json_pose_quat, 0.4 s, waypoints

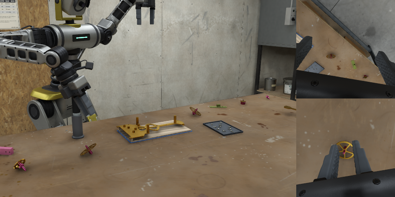R 484 -370 144, 34 27 -90, 93 -23 28, 24. L 329 236 430, 0 0 -100, -1 100 0, 110. Base. Camera 1185 -1103 450, -52 82 -25, 85 53 -1
{"right": {"position": [0.484, -0.370, 0.144], "rotation": [0.003, 0.750, 0.621, 0.225], "gripper": 0.024}, "left": {"position": [0.329, 0.236, 0.430], "rotation": [0.000, 0.003, -1.000, 0.001], "gripper": 0.110}, "base": [0.000, 0.000, 0.000]}

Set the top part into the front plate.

{"right": {"position": [0.444, -0.440, 0.095], "rotation": [0.000, 0.687, 0.627, 0.368]}, "left": {"position": [0.329, 0.235, 0.430], "rotation": [0.000, 0.003, -1.000, 0.000]}}
